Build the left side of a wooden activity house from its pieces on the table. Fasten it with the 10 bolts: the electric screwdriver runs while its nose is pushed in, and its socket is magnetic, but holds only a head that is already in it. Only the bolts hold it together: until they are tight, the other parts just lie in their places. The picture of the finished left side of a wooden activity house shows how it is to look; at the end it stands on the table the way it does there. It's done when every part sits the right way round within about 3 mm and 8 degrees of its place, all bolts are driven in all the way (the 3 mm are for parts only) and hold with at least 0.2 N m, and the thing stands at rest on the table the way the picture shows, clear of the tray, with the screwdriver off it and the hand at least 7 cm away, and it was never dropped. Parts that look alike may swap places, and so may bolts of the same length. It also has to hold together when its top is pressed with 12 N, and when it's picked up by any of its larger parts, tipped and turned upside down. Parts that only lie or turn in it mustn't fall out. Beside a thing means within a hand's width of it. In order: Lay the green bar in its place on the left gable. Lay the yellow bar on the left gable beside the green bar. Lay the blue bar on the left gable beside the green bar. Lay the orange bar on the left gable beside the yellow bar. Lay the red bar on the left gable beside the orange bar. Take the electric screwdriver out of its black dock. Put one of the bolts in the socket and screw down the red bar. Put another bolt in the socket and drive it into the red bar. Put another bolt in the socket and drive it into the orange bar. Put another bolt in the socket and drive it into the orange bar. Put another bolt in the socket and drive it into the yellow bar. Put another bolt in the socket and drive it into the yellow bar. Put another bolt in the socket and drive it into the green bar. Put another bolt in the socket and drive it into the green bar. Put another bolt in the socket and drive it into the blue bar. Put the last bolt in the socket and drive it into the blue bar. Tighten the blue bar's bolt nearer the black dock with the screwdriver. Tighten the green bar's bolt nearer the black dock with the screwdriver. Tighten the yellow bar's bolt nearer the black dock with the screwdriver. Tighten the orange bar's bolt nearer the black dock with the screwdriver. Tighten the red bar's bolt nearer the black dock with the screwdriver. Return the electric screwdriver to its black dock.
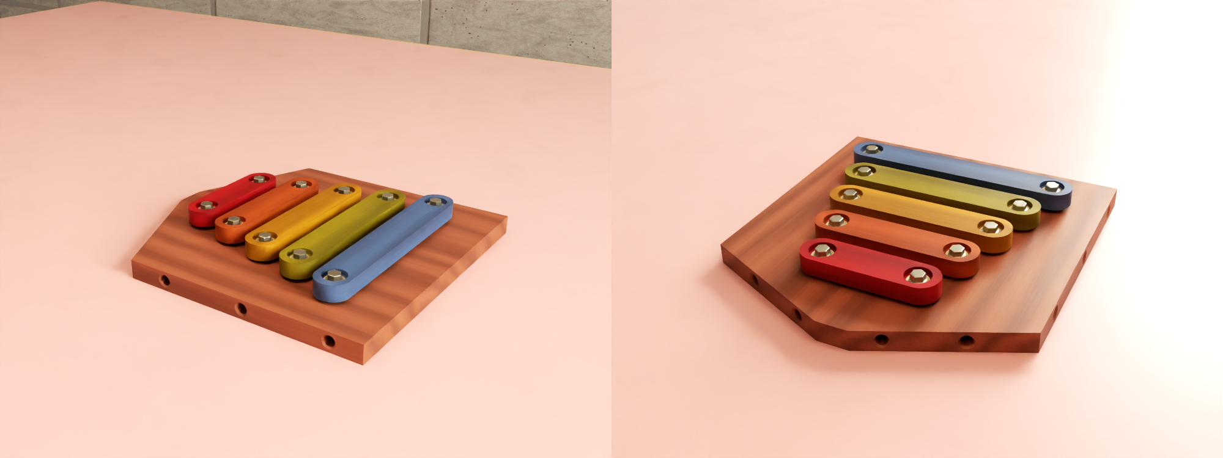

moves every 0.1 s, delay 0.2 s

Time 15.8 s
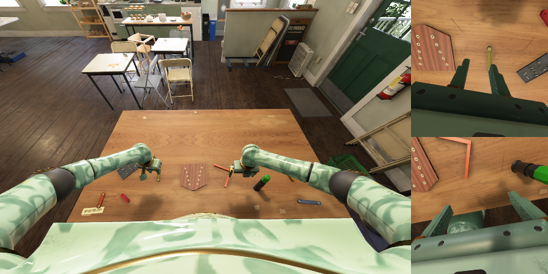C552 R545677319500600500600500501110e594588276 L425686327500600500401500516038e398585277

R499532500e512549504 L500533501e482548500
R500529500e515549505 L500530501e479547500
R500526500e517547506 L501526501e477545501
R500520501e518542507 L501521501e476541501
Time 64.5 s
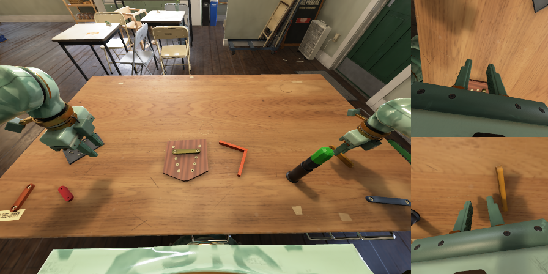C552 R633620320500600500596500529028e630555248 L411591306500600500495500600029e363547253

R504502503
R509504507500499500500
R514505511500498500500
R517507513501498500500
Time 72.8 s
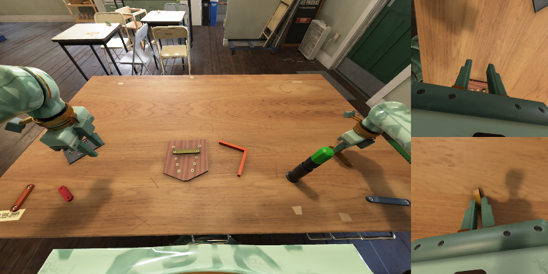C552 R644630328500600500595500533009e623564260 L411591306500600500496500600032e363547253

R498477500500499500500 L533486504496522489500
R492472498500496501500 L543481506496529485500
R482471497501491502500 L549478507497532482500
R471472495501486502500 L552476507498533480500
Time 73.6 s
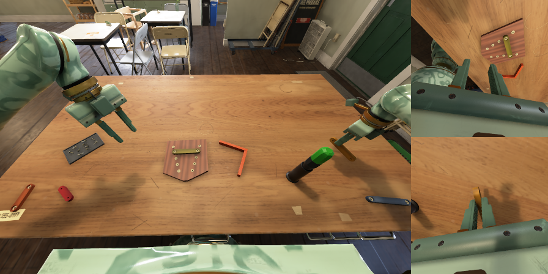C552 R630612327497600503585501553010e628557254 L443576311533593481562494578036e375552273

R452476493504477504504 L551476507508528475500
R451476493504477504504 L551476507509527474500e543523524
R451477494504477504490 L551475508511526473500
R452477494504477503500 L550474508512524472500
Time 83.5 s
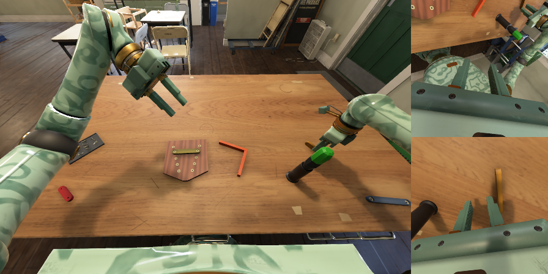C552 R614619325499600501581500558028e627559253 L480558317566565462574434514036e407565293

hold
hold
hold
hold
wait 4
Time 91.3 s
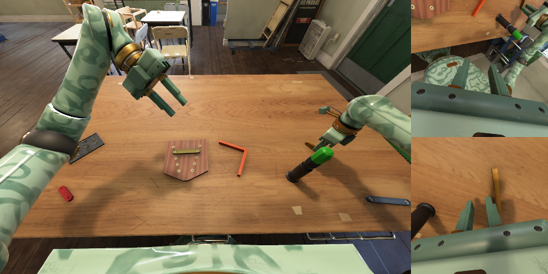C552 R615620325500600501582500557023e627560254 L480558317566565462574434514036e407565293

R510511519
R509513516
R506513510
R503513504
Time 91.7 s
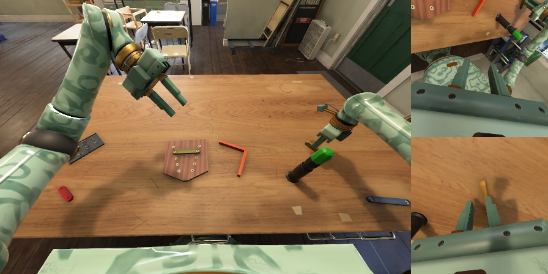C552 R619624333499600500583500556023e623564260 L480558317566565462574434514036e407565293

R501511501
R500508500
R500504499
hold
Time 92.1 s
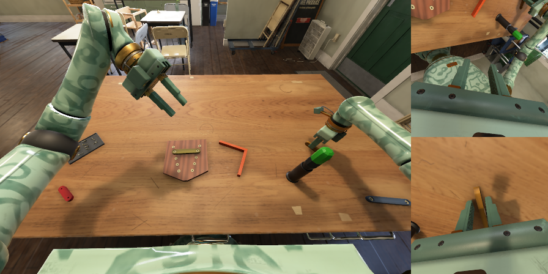C552 R620629335500600500583500556023e620567263 L480558317566565462574434514036e407565293

hold
R500500500
R500500500500500500494
hold
R500499500500500500494
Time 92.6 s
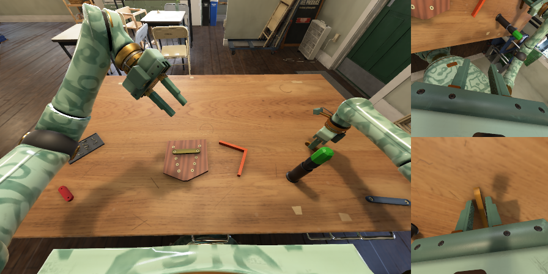C552 R620630335500600501583500556023e620567262 L480558317566565462574434514036e407565293

hold
R499499499500500500496
hold
hold
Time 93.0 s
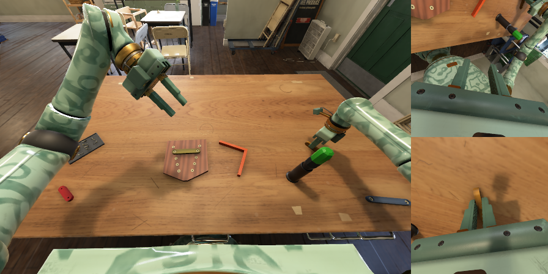C552 R620630335500600500583500556011e620567263 L480558317566565462574434514036e407565293

hold
R500500500500500500497
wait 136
R500495500 L505497499502498497500
R500490500 L511494499505496494500e511515497
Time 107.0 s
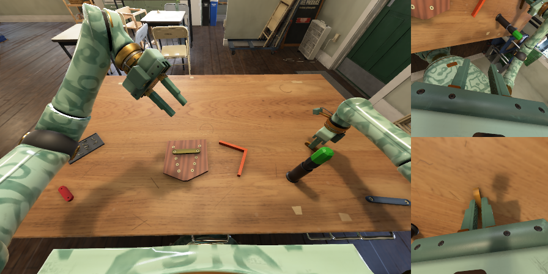C552 R620630335500600500583500556009e620567263 L480558317566565462574434514036e407565293

R499481499500499500500 L521489498510494489500
R497474498500498500500 L531485499514491485500
R489470497500493501500 L536482499517488482500
R479469496500486503500 L536481498517487482500
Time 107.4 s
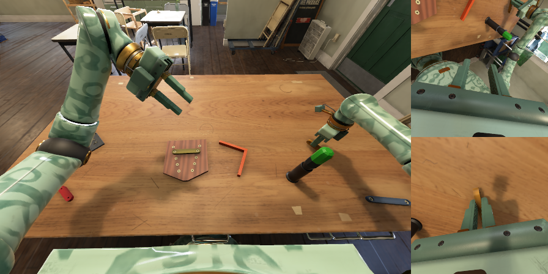C552 R619625335500600500582500557009e621566262 L486555317575561473565425512036e411571292

R468471493500479504500 L528484499514489485500e541529487
R460471491501474505500 L518488499510492490500
R456473490501471505500 L509494500506496495500
R455472490502470505500
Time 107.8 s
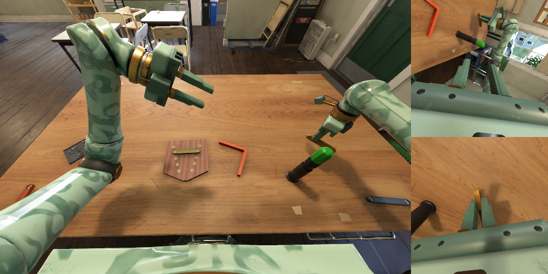C552 R609612333496600501567502574009e623561261 L499548316589545498545411503036e427584288

R454473490502469506500
R455473490502470506500e496500508
R455473490503470506500
R454472490504470505500
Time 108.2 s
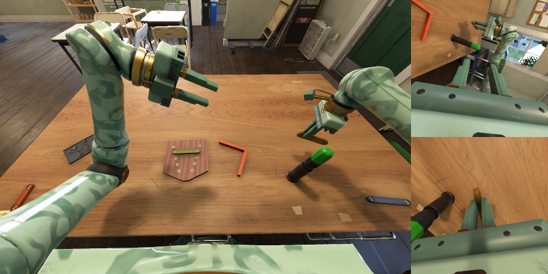C552 R591601329489599501530503595009e624559262 L501547316591542501542409501036e431587286

R454472490504470505500
R455473491504471506500
R454473491505471506500
R454473490506471506500
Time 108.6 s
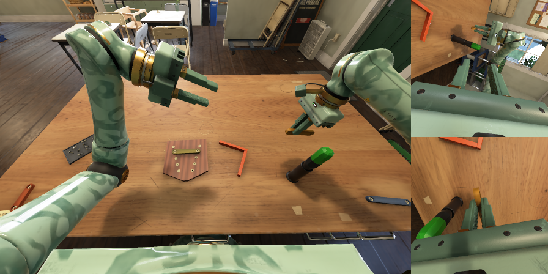C552 R573590325482598500488497599009e622558267 L501547316590543501543409501036e431587286

R454472489507470506500e483501522
R455472489507471506500
R455472490508471505500
R456472490508472505500
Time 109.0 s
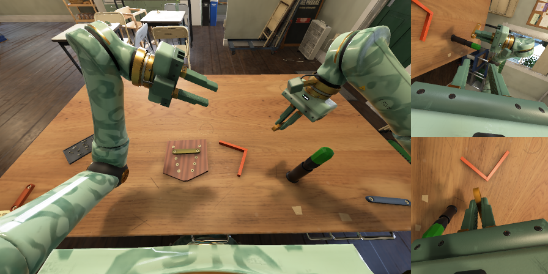C552 R554579321474597500449486585009e616558275 L501547316590543501543410501036e431587286

R456472490509472506500
R455471489509472506500
R455472489510472506500
R456472490510473506500e473486523
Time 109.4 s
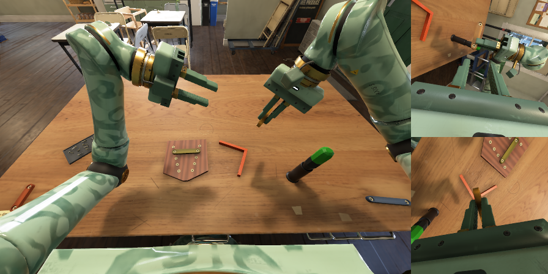C552 R536567317467594500422473556009e607555285 L501547316590543501543410501036e431586286

R457473490510474505500
R460475491510476505500 L500499499
R467480492508480505500
R478486495506487504500
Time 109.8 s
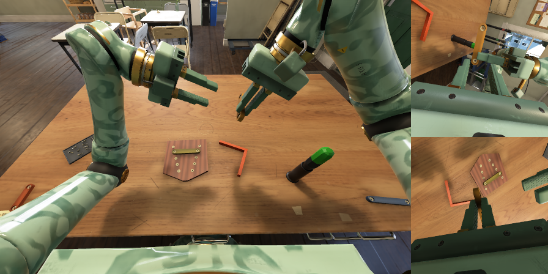C552 R517556313461592500409462518009e595550296 L501547316590543501543410501036e431586286

R489492497504493502500
hold
hold
hold
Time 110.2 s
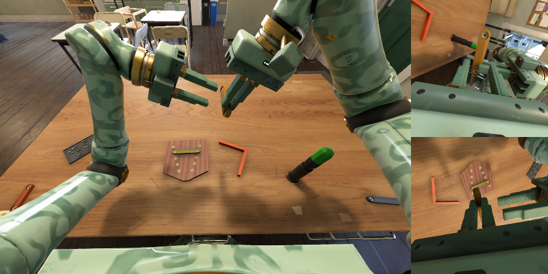C552 R509551311458591500409458498009e586548300 L501547316590543501543410501036e431586286

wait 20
L501500499500500500497
L503501500
L507503501
L511506503
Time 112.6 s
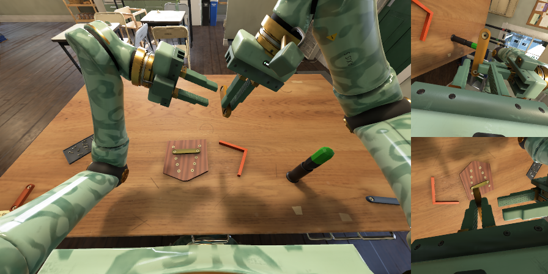C552 R509551311457590500410457499009e586548300 L501547316590543501543410501033e431586286

L514507503501501499500
L514507503e518505494
L512506502
L509503500
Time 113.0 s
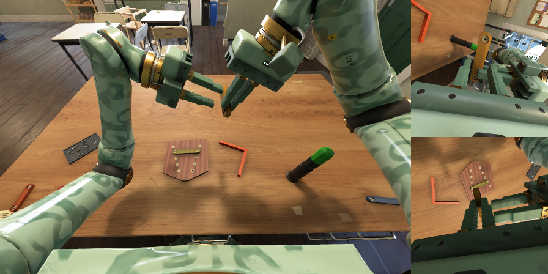C552 R509551311457590500410457499009e586548300 L505549317591542501542409500033e435588285

L505502500
L502501500
hold
hold
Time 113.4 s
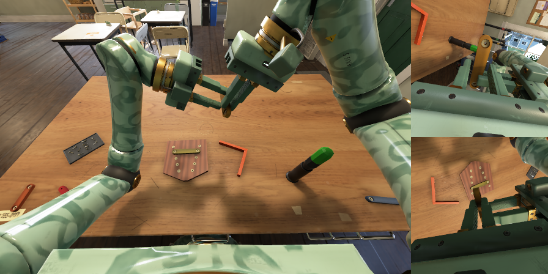C552 R509551311457590500410457499009e586549300 L509551318591542501542409500033e439589284

L500499499500500500496
hold
L500499499500500500496
hold
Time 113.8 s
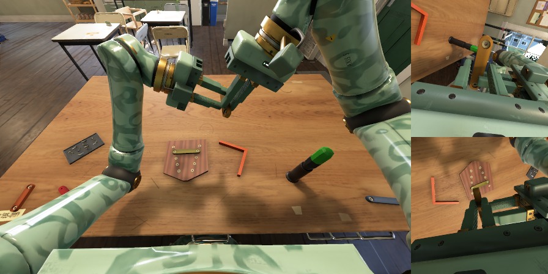C552 R509551311457590500410457499009e586549300 L509552318591542501542409500029e440589284

L500500500500500500496
hold
L500500499500500500496
hold
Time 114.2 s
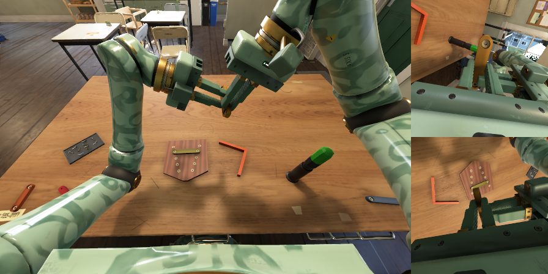C552 R509551311457590500410457499009e586549300 L509552318591542501542409500021e440589284

L500499499500500500496
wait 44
R500499500500500500515
hold
hold
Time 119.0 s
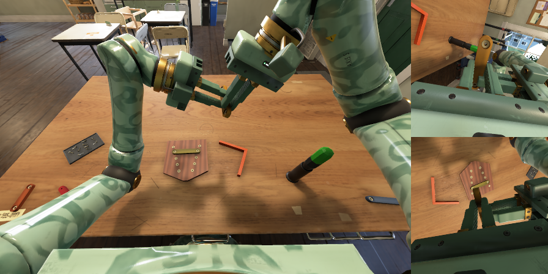C552 R509551311457590500410457499009e586549300 L509552318591542501542409500020e440589284

hold
R501497499
R503492499
R507484499
R511475500e512473498
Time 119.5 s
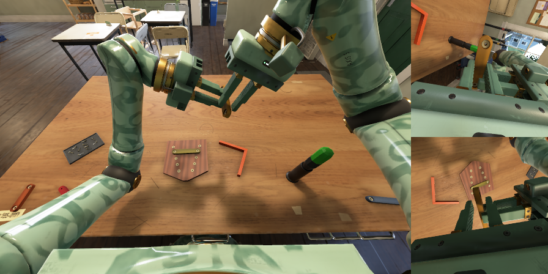C552 R510551312457590500410457499024e586548300 L509552318591542501542409500020e440589284

R515472499499502500500 L498503499499499502500
R519475499497505499500 L495509500496496504500
R522487499495512498500 L491520500492491508500
R524501499492519496500 L487531500487487513500e478503498
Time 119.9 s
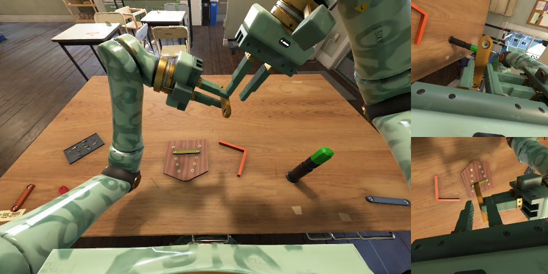C552 R514542312457590500410457500024e591539299 L509552318591542501542409501020e439589284

R525513498490524495500 L483538500483483517500
R527519499489527495500 L480541501482479518500e471499499
R527522499489529495500 L479542501483477518500
R527523498489530495500 L480543500484476517500
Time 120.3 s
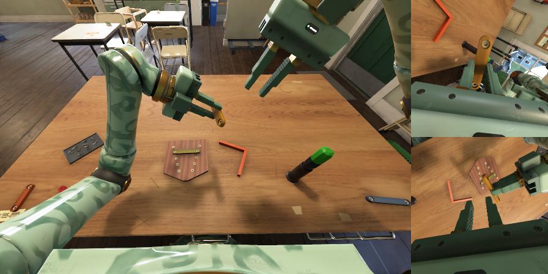C552 R524541311462592500411463526024e600533294 L504564318581558508555420524020e431590283

R527523498489530494500 L479543501485475517500e479497496
R527523498490530494500 L478543501487473516500
R527523498491530494500 L478542501489472516500
R527523498492530495500 L478542500491471516500e487499498
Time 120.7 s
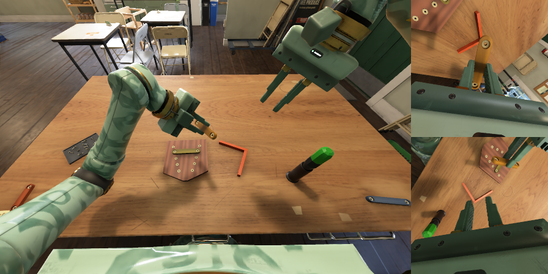C552 R535551311468595500429476566024e610534286 L496582319560578516557444560020e420590281

R527522499492530495500 L478541500492471515500
R528523498492531494500 L478540501494470514500
R528522498493531494500 L478538501496470514500e498502496
R527522498494531494500 L479537500498471513500
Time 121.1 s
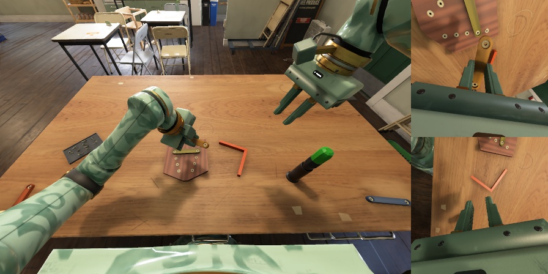C552 R546560310476597500463490593024e618534278 L487599319533591524536465586020e415589279

R528522499495531495500 L483533499500475511500
R528523499495531495500 L488527499500482508500
R527523498496531494500 L493518499500490504500
R527523498496531494500 L497511499500496502500
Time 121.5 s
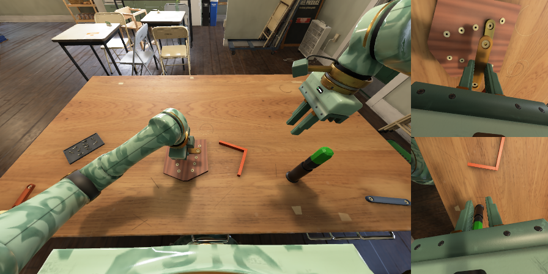C552 R558570310483599500507501600024e624535270 L478615320505596528504471596020e414591278

R527523498497531494500e508508484 L499506500
R527523498497531495500 L500504500
R527522498498531495500
R525520499499529495500
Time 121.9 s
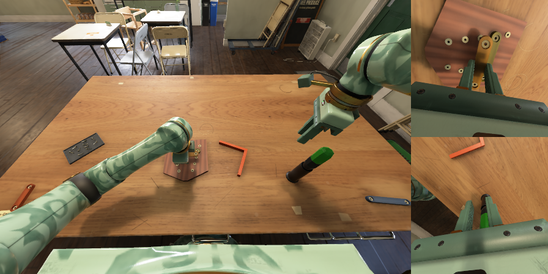C552 R569580309491600500550504586024e628537263 L476621320498596528496472596020e415592276

R520517499500524495500
R514512499500517496500
R508506499500510498500
R504502499
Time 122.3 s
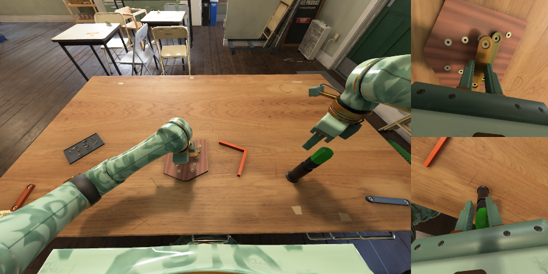C552 R579589309498600500581501559024e630538257 L476622320498596528496472596020e415593276

R501500499500501500500
hold
hold
hold
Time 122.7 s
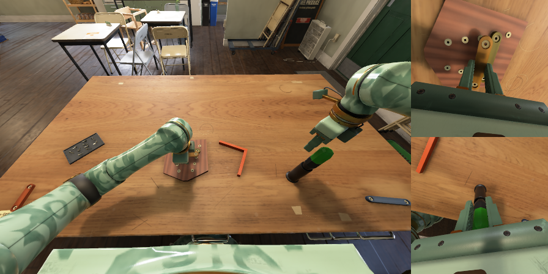C552 R581591308500600500586500551024e631539255 L476622320498596528496472596020e415593276

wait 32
L500501499
L500504499500499500500
L500507499
L500510500
L500512500
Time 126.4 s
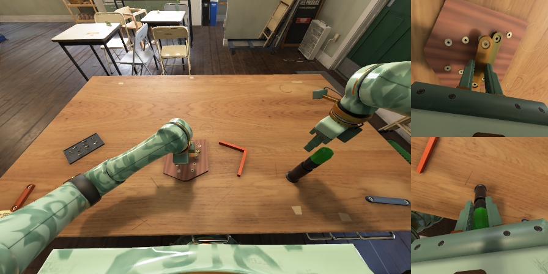C552 R581591308500600500586500551024e631539256 L476622320498596528496472596020e415593275

L500510500
L500507499
L500504499
L499502500
